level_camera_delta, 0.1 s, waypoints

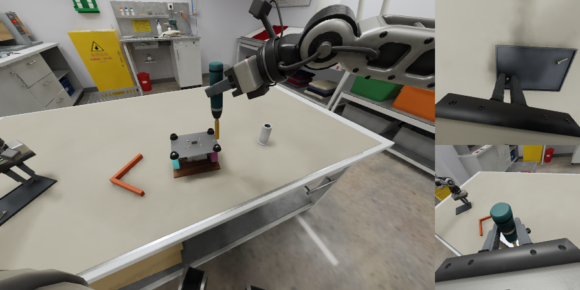R -4 128 342, -73 50 47, 54 0 84, 30. L -612 399 279, 0 100 0, -43 0 -90, 13. Base. Head 13 42. Camera 420, 0 67 75, 100 0 0

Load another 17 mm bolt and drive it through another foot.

R500500499500501500491 L497488502500501499521 B500500500 E500500
